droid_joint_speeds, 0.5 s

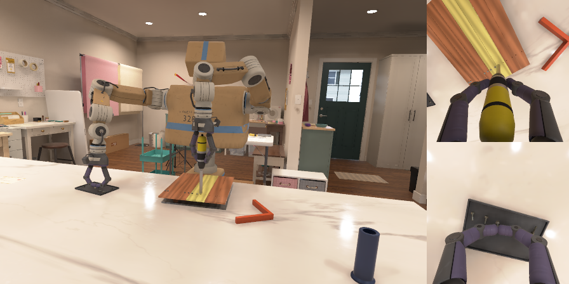R joints 103 36 -126 88 -57 5 -131, 459 -333 10, 10 0 -99, 4 -100 0, 0, tips 0 -8 129, 0 6 129. L joints 120 -2 -120 67 -73 38 42, 458 109 175, -3 -1 -100, 42 91 -2, 25, tips 0 21 145, 0 -20 146. Torso joints 424. Base. Camera 1320 360 378, -96 -24 -16, -24 97 4

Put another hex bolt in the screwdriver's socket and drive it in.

[0.00, 0.00, 0.00, 0.00, 0.00, 0.00, 0.00, 1.00, 0.000, 0.000, 0.000, 0.000, 0.000, 0.000, -0.01, 0.00, 0.00, 0.00, 0.00, -0.01, 0.00, 0.92, 0.000, 0.000, 0.000, 0.000, 0.000, 0.000, 0.000, 0.000, 0.000, 0.000]
